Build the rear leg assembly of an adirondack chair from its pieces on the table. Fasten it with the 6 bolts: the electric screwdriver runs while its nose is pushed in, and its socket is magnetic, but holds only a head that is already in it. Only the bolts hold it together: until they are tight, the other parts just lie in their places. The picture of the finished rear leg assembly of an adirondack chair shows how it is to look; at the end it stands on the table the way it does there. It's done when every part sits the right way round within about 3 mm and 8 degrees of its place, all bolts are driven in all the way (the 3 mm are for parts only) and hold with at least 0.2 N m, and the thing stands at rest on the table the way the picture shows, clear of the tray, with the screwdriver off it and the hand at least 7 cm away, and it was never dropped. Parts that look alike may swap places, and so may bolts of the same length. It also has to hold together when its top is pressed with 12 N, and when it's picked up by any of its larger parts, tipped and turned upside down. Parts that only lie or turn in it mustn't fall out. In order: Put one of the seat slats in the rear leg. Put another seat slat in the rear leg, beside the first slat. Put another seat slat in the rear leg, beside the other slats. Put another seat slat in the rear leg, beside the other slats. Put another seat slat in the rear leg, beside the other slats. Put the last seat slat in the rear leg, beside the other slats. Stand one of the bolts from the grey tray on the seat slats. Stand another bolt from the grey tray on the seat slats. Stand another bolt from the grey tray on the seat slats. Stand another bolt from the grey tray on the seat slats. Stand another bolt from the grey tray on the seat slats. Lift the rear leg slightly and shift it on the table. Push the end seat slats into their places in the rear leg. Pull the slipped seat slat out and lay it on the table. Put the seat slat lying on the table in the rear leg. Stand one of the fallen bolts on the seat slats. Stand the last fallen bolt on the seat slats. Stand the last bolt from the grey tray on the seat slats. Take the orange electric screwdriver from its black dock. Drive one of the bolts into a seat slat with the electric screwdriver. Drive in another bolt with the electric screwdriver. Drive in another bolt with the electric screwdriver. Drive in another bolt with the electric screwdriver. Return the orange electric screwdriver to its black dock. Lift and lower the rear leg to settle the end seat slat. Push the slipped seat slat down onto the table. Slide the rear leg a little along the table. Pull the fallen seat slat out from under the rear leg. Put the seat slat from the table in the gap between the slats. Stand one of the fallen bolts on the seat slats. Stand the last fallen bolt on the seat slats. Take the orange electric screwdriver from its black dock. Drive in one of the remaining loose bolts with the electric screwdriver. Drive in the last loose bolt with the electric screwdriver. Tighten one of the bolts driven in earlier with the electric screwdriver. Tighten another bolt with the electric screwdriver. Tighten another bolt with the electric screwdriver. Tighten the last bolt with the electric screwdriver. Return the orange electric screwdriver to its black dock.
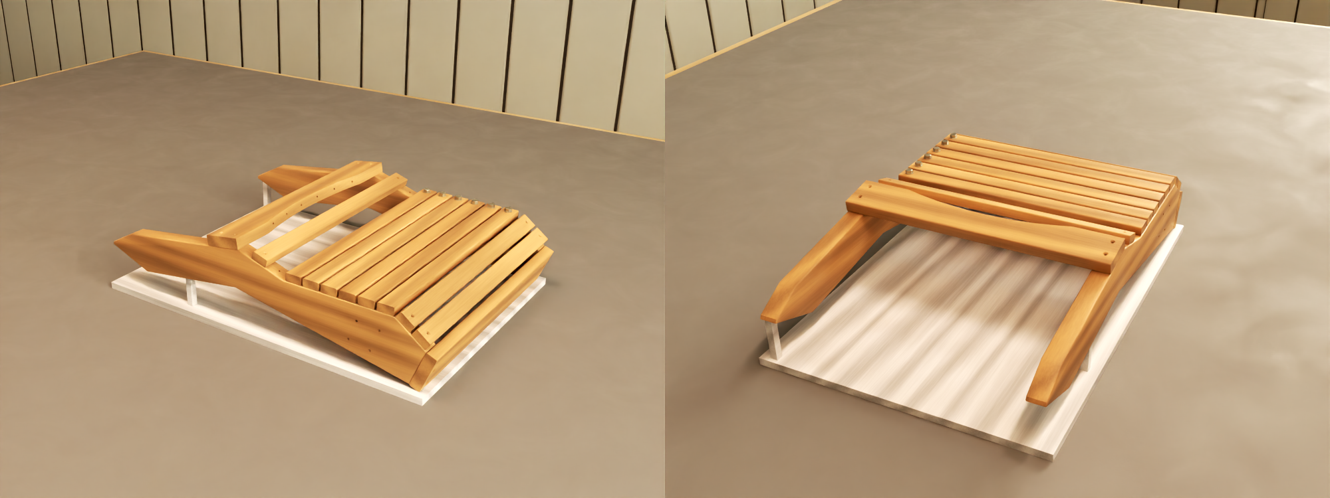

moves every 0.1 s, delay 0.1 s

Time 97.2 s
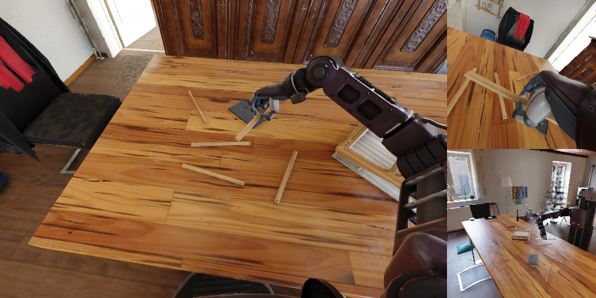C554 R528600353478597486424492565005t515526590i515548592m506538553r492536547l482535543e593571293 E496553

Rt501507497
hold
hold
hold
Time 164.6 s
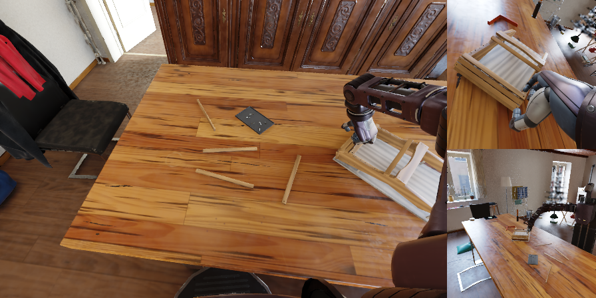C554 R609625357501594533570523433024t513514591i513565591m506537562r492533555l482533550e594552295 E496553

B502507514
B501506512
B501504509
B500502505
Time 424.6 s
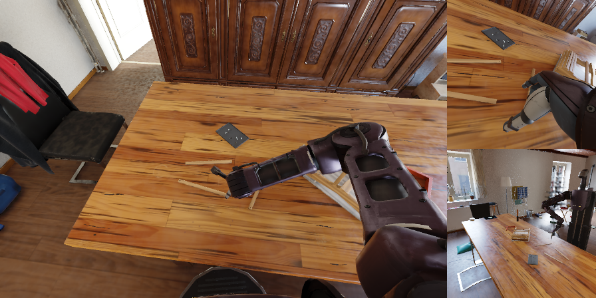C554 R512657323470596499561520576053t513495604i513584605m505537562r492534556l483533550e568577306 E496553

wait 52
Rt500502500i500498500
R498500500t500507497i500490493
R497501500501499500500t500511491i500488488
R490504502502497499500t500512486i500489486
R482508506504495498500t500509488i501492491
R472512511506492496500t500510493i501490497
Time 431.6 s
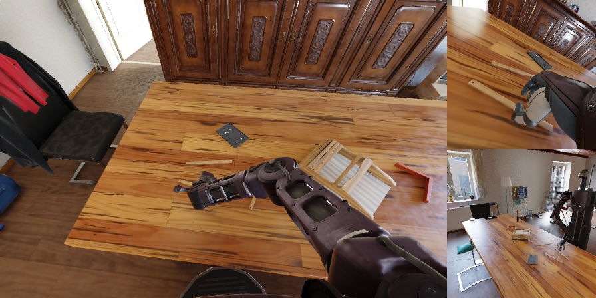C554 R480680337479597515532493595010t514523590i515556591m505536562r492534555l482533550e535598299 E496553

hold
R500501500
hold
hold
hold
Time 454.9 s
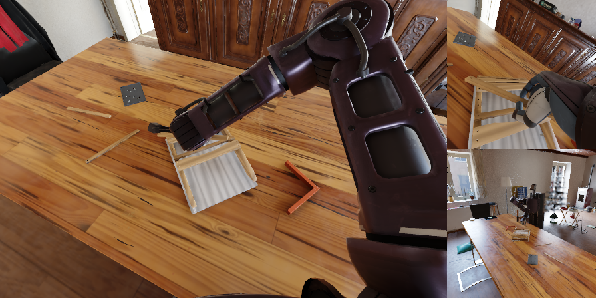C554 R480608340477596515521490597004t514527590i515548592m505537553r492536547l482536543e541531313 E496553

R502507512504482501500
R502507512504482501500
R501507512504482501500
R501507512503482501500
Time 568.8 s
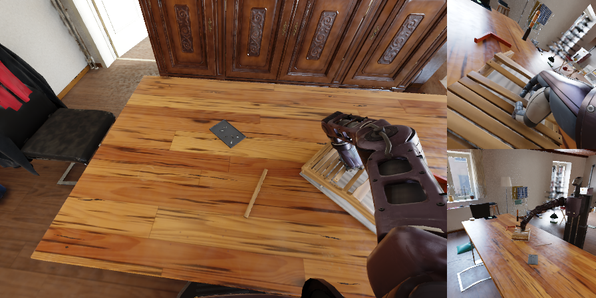C554 R614652344519598507567492426005t515526590i515548592m506538553r491536547l482535543e578574302 E496553

hold
hold
hold
R499499499
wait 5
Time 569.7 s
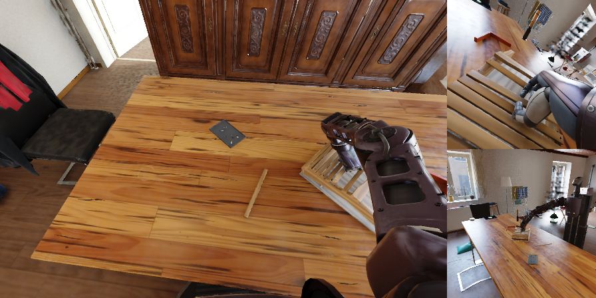C554 R614653344519598507567492426005t515526590i515548592m506538553r491536547l482535543e578575302 E496553

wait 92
Rt501506498i501494497
Rt500503499i500497499
Rt500499500i500501500
Rt500498500i500502500
hold
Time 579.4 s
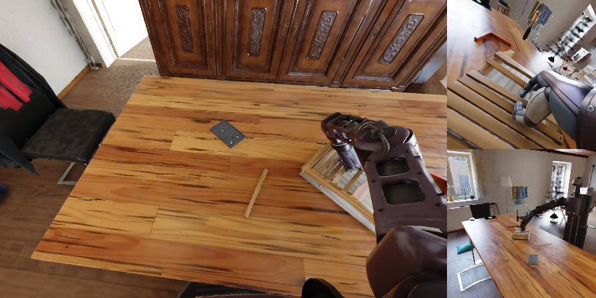C554 R614653344519598507567492426005t515526590i515549592m506538553r491536547l482535543e578575302 E496553

Rt500499500i499503500m500500501r500499501l500499501
Rt500501500i499503500m500499505r500500503l500500502
Rt500500501i499504500m500498506r500499504l500499503
Rt500500501m500499506l501498504
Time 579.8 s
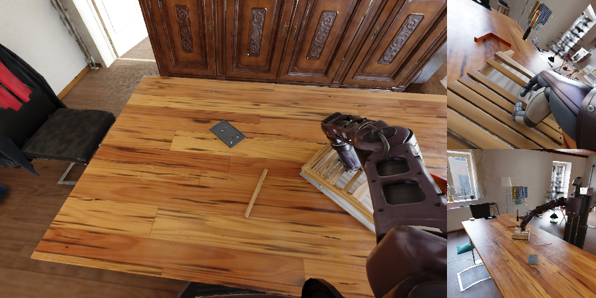C554 R614653344519598507567492426008t514525590i515552592m506537555r492536549l482535544e578575302 E496553

Rt500499500m500500505r500498504l501498504
Rl500499503
Rr500499503
Rm500500501l500500502
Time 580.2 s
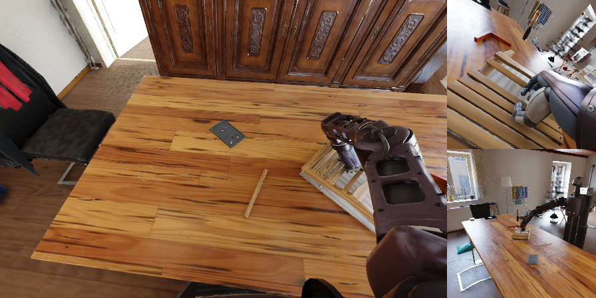C554 R614653344519598507567492426009t514524590i514555592m506536561r492534554l482533549e578575302 E496553

Rr500500502
hold
Rt500501500
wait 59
R499497499
R499492499e500492500
R499483499e500484500
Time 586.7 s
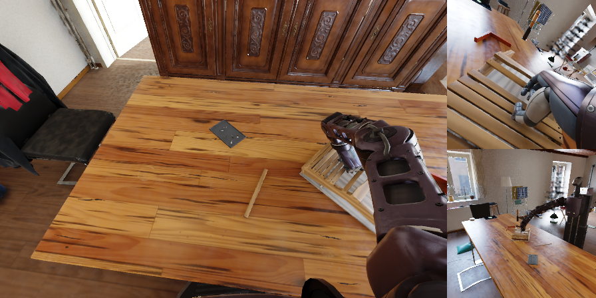C554 R614652344519598507567492426008t514525590i514555592m506536562r492534556l482533550e578575302 E496553

R499475499e499476500
R499470499e499472500
R499471499e499473500
R499476499e499477499
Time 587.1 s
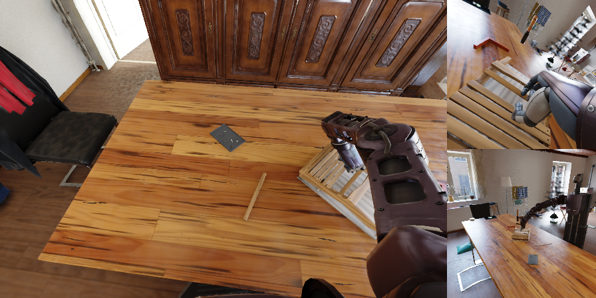C554 R614651344519598507567492426008t514525590i514555592m506536562r492534556l482533550e578575302 E496553

R499484498e499486499
hold
hold
hold
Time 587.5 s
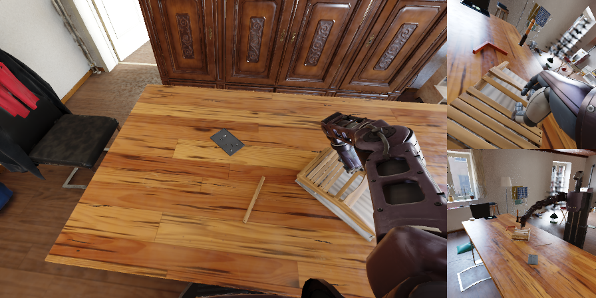C554 R614652344519598507567492426008t514525590i514555592m506536562r492534556l482533550e578575302 E496553

hold
hold
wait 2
B501495495
B503484484
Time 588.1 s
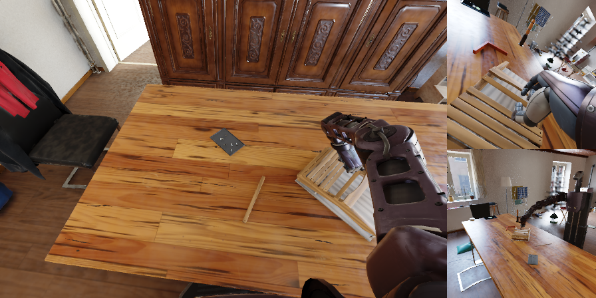C554 R614652344519598507567492426008t514525590i514555592m506536562r492534556l482533550e578575302 E496553

B506471469
B508459457
B509452451
B509451450
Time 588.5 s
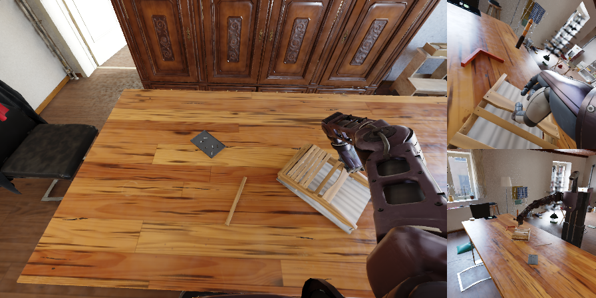C554 R615652344520598507567492426008t514525590i514555592m506536562r492534556l482533550e575575302 E496553

B508455453
B507464462
B505476474
B502489488
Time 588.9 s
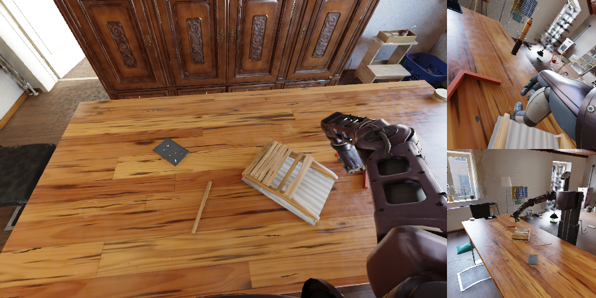C554 R613653344519598507567493426008t514525590i514555592m506536562r492534556l482533550e575574302 E496553

hold
hold
hold
hold
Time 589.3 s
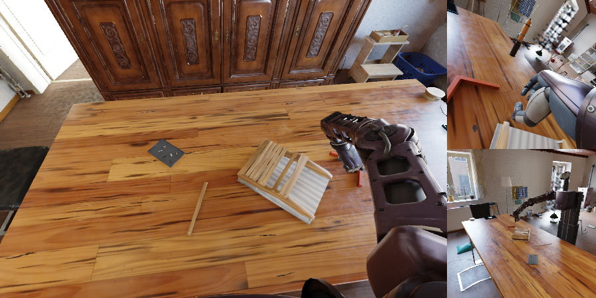C554 R614652344519598507567492426008t514525590i514555592m506536562r492534556l482533550e579574302 E496553

hold
hold
hold
hold
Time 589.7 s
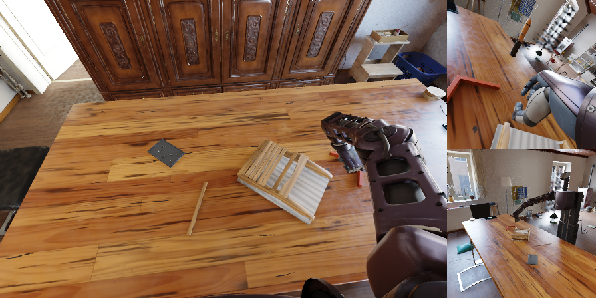C554 R614652344519598507567492426008t514525590i514555592m506536562r492534556l482533550e578575302 E496553

hold
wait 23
Rt500498500i500501500
R498499499t499488501i499513500
R498499499500499500500t498482507i498522509
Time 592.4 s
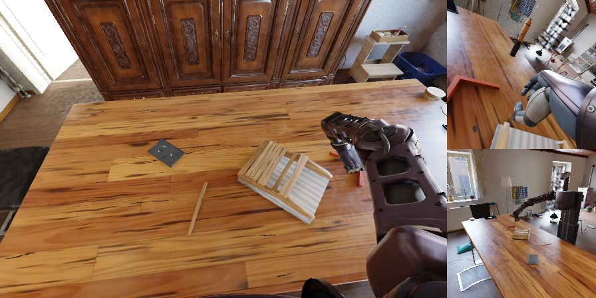C554 R614652344519598507567492426009t514524590i514555592m506536562r492534556l482533550e578575302 E496553

R493499501501497500500t499480512i498526513
R488499503501494501500t500480512
R480499507502491502500
R474499509503488503500t500492502
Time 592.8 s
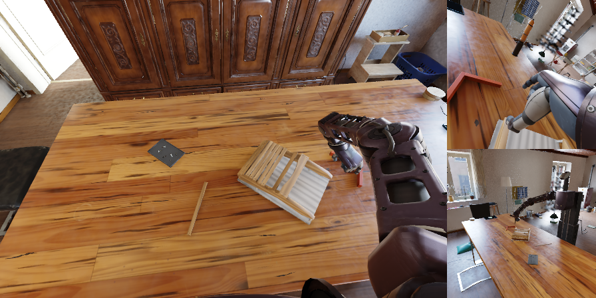C554 R611652345518598509571494430048t513500604i512583605m506536562r492534556l482533550e579573302 E496553

R469499511503485503500t499497500
R467499511503484503500t499499500
R467499511503484504500
R467500513503484504500
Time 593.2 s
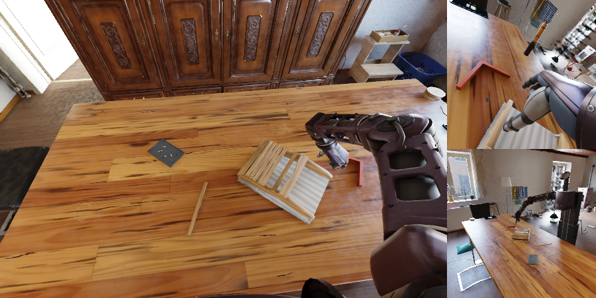C554 R599652350512598516583499445053t513495604i512583605m506536562r492534556l482533550e581568303 E496553

R467500513503484504500e494493505
R466501514502483504500
R465500513502483504500
R466500512502484504500
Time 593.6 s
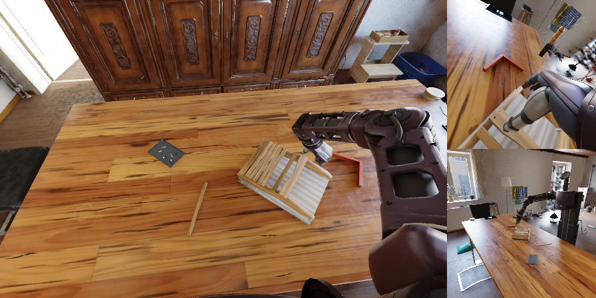C554 R586653355502598520593505465053t512495604i512583605m506536562r492534556l482533550e579566304 E496553

R467498512502484505500e498501501
R467498513502484505500
R468499512501484505500
R469500513501484504500e495504502
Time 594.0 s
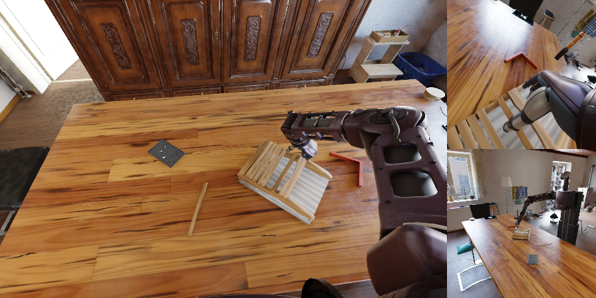C554 R573653360492597522598512486053t512495604i512583605m506536562r492534556l482533550e577566305 E496553

R469501513501484504500
R470503512501485504500
R474505510501488504500
R482510506501492503500
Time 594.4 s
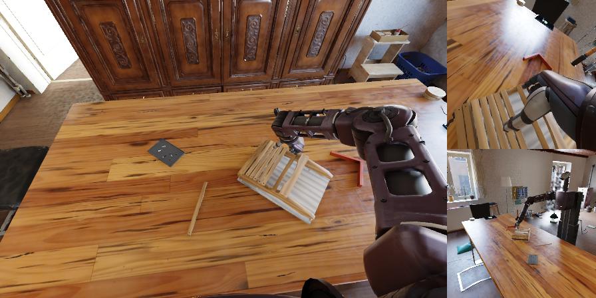C554 R561653365482596520598517506053t512495604i512583605m506536562r492534556l482533550e574567307 E496553

R489512503501495502500
R496512501
R499508499
R499504498
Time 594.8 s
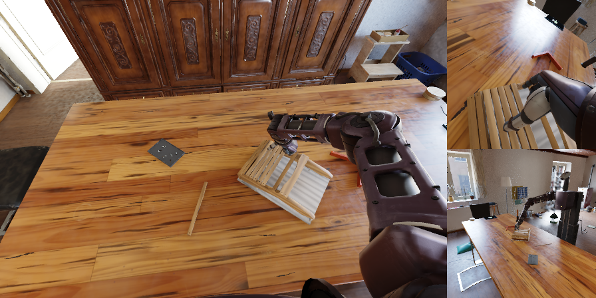C554 R558657367478596519597519513053t512495604i512583605m506536562r492534556l482533550e570571307 E496553

hold
R499500499
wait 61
R500500499
R500502500499500500500
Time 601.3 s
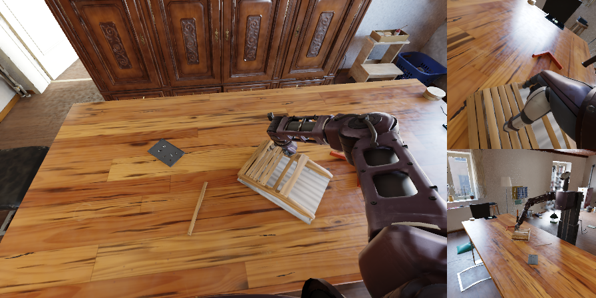C554 R558658367478596520597519512053t512495604i512583605m506536562r492534556l482533550e570572307 E496553

R500505500499501500500
R500507501499501500500
R500508500
R499507500
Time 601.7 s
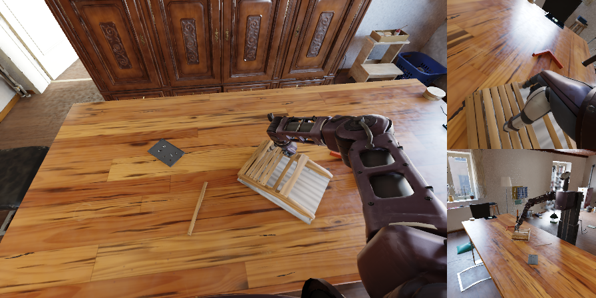C554 R558660367478596519597520511053t512495604i512583605m506536562r492534556l482533550e569573307 E496553

R499506499
R499503499
R499501499
hold
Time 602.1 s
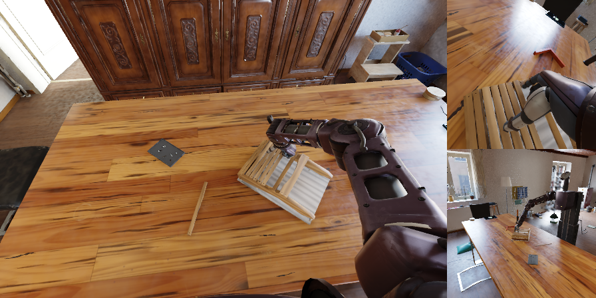C554 R558663367478596518597520511053t512495604i512583605m506536562r492534556l482533550e567576307 E496553

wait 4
R499499499
R498499499
R497499499
R497499499
R497499499
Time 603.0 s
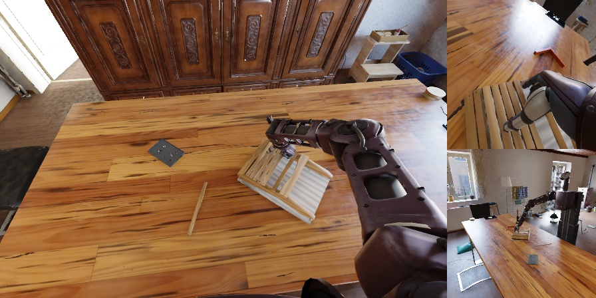C554 R558663367478596519597520511053t512495604i512583605m506536562r492534556l482533550e567576307 E496553

R497499499
R496498499
hold
hold
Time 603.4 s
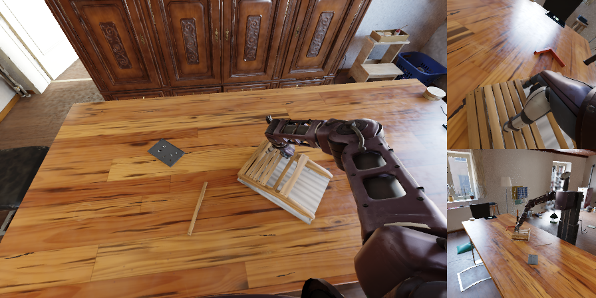C554 R557663367478596519597520511053t512495604i512583605m506536562r492534556l482533550e566576307 E496553

R498499499
hold
hold
hold
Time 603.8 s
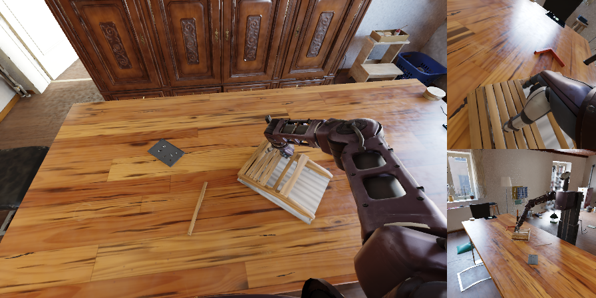C554 R556662367478596519597520511053t512495604i512583605m506536562r492534556l482533550e566576307 E496553

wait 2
R500499499
hold
R501496499
R501492498
R501487498
R500486499
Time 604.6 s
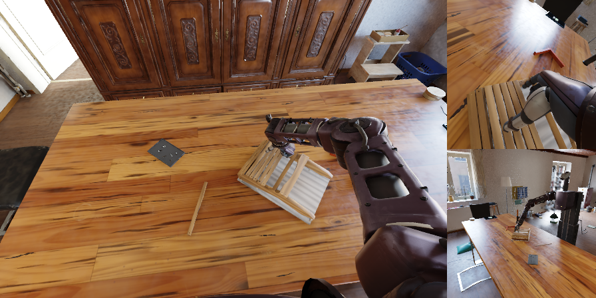C554 R557661367478596519597520511053t512495604i512583605m506536562r492534556l482533550e567575307 E496553

R499488499
R499492499
R500496499
hold
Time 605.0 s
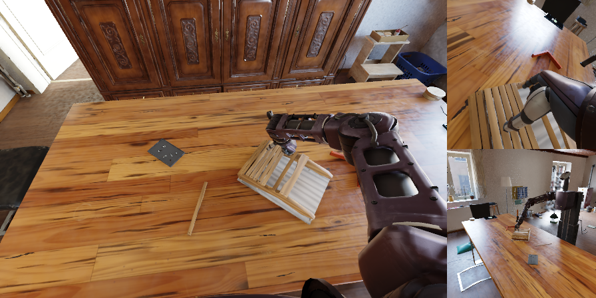C554 R557657367478596519597520511053t512495604i512583605m506536562r492534556l482533550e570571307 E496553

hold
R499499499
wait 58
R498499497
R497499495500499500500
R494499489500496500500
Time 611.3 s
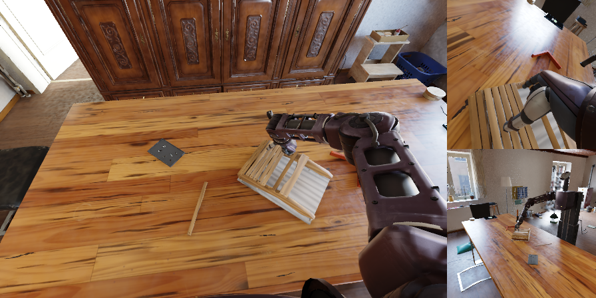C554 R557657366478596519597520511053t512495604i512583605m506536562r492534556l482533550e570571307 E496553

R489499481500493500500
R485499473500490500500
R483499469500488501500e518497491
R483500468500488501500
